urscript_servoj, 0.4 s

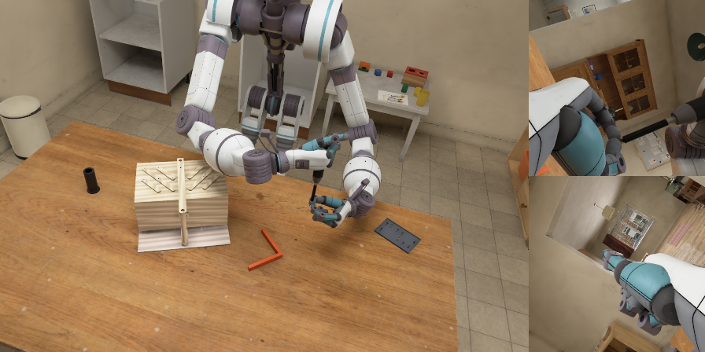R joints 67 -2 -49 76 126 -66 18, 547 345 443, -91 40 10, 41 91 8, 0, tips 85 117 98, 32 52 84, 7 45 70. L joints 10 27 9 98 137 -42 -3, 624 314 227, 24 -92 31, -96 -26 -3, 0, tips 24 -50 133, 28 -65 135, 9 -56 78. Torso joints 516. Base. Camera 1587 381 1150, -74 -17 -65, -29 95 8
servoj([1.1701, -0.0326, -0.8624, 1.3186, 2.1985, -1.1544, 0.3129]) # right
rq_move(255) # right
set_thumb([0.085, 0.117, 0.098]) # right
set_index([0.032, 0.052, 0.084]) # right
set_middle([0.007, 0.045, 0.070]) # right
servoj([0.1715, 0.4724, 0.1519, 1.7151, 2.3913, -0.7255, -0.0466]) # left
rq_move(255) # left
set_thumb([0.024, -0.050, 0.133]) # left
set_index([0.028, -0.065, 0.135]) # left
set_middle([0.009, -0.056, 0.078]) # left
set_torso([0.516])
set_base([0.000, 0.000, 0.0000])

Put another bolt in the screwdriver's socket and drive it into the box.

servoj([1.1727, -0.0317, -0.8594, 1.3205, 2.1992, -1.1573, 0.3127]) # right
set_thumb([0.084, 0.117, 0.099]) # right
set_index([0.032, 0.053, 0.080]) # right
set_middle([0.007, 0.049, 0.068]) # right
servoj([0.1710, 0.4726, 0.1516, 1.7162, 2.3907, -0.7246, -0.0464]) # left
set_thumb([0.025, -0.054, 0.131]) # left
set_index([0.029, -0.063, 0.134]) # left
set_middle([0.009, -0.056, 0.082]) # left
